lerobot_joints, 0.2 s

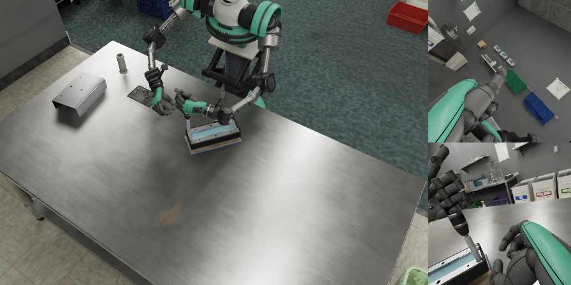R joints 64 27 -55 83 75 -28 39, 650 53 121, 0 85 -52, 97 12 19, 6, tips 18 32 106, 18 63 108, 7 43 74, -10 40 66, -21 39 60. L joints 62 22 -18 61 124 -70 7, 638 93 267, -39 -92 8, -91 38 -17, 0, tips 66 -95 79, 22 -43 75, 5 -42 74, -11 -38 72, -29 -43 73. Torso joints 168. Base. Camera 1542 853 1349, -53 -35 -77, -54 84 -1
{"right_j1.pos": 63.7, "right_j2.pos": 27.3, "right_j3.pos": -54.6, "right_j4.pos": 83.0, "right_j5.pos": 74.9, "right_j6.pos": -27.9, "right_j7.pos": 38.8, "right_grip.pos": 7, "right_thumb_x.pos": 17.6, "right_thumb_y.pos": 31.7, "right_thumb_z.pos": 105.8, "right_index_x.pos": 18.0, "right_index_y.pos": 62.8, "right_index_z.pos": 107.8, "right_middle_x.pos": 6.5, "right_middle_y.pos": 43.4, "right_middle_z.pos": 73.9, "right_ring_x.pos": -10.0, "right_ring_y.pos": 40.4, "right_ring_z.pos": 66.0, "right_little_x.pos": -21.0, "right_little_y.pos": 38.9, "right_little_z.pos": 59.6, "left_j1.pos": 61.7, "left_j2.pos": 21.7, "left_j3.pos": -18.5, "left_j4.pos": 60.9, "left_j5.pos": 124.4, "left_j6.pos": -70.2, "left_j7.pos": 7.4, "left_grip.pos": 0, "left_thumb_x.pos": 66.1, "left_thumb_y.pos": -94.9, "left_thumb_z.pos": 79.3, "left_index_x.pos": 21.6, "left_index_y.pos": -43.1, "left_index_z.pos": 74.7, "left_middle_x.pos": 5.2, "left_middle_y.pos": -41.6, "left_middle_z.pos": 74.0, "left_ring_x.pos": -11.0, "left_ring_y.pos": -38.4, "left_ring_z.pos": 71.9, "left_little_x.pos": -28.6, "left_little_y.pos": -43.2, "left_little_z.pos": 73.5, "t1.pos": 168.4, "forward.pos": 0.0, "left.pos": 0.0, "turn_left.pos": 0.0}

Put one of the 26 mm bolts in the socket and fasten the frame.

{"right_j1.pos": 63.8, "right_j2.pos": 27.2, "right_j3.pos": -54.6, "right_j4.pos": 82.8, "right_j5.pos": 75.0, "right_j6.pos": -27.9, "right_j7.pos": 38.7, "right_grip.pos": 7, "right_thumb_x.pos": 17.7, "right_thumb_y.pos": 32.0, "right_thumb_z.pos": 105.9, "right_index_x.pos": 18.0, "right_index_y.pos": 62.6, "right_index_z.pos": 107.7, "right_middle_x.pos": 6.5, "right_middle_y.pos": 43.5, "right_middle_z.pos": 74.1, "right_ring_x.pos": -10.1, "right_ring_y.pos": 40.5, "right_ring_z.pos": 65.4, "right_little_x.pos": -20.7, "right_little_y.pos": 38.9, "right_little_z.pos": 59.6, "left_j1.pos": 61.4, "left_j2.pos": 21.5, "left_j3.pos": -18.4, "left_j4.pos": 60.2, "left_j5.pos": 124.5, "left_j6.pos": -70.4, "left_j7.pos": 7.0, "left_grip.pos": 0, "left_thumb_x.pos": 63.5, "left_thumb_y.pos": -96.2, "left_thumb_z.pos": 79.2, "left_index_x.pos": 21.6, "left_index_y.pos": -42.9, "left_index_z.pos": 71.7, "left_middle_x.pos": 5.2, "left_middle_y.pos": -42.5, "left_middle_z.pos": 70.1, "left_ring_x.pos": -11.3, "left_ring_y.pos": -39.0, "left_ring_z.pos": 68.4, "left_little_x.pos": -28.7, "left_little_y.pos": -43.1, "left_little_z.pos": 72.0, "t1.pos": 168.1, "forward.pos": 0.0, "left.pos": 0.2, "turn_left.pos": 0.0}
